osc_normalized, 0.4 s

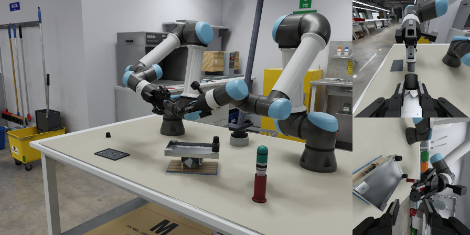R 432 -114 250, 0 92 -39, 0 39 92, 48. L 432 -31 241, 0 -91 -42, -100 0 0, 25. Camera 1437 778 503, -74 -63 -22, -65 76 0

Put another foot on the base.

[0.068, -0.486, -0.012, -0.223, 0.002, -0.005, -0.13, 0.091, 0.071, -0.025, 0.416, -0.074, -0.057, 1.00]
